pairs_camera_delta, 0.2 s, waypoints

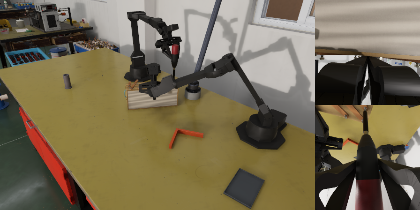R 93 -254 1200, 37 90 -20, 86 -26 44, 36. L -27 -105 1231, -8 -21 98, -100 5 -7, 0. Camera 664, 1 -86 -50

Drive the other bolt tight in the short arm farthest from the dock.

R: position x=-1 y=+2 z=+1 rotation rx=-0.3 ry=+0.1 rz=-0.1 grip=-10 | L: position x=+0 y=+0 z=+0 rotation rx=-0.1 ry=-0.1 rz=+0.0
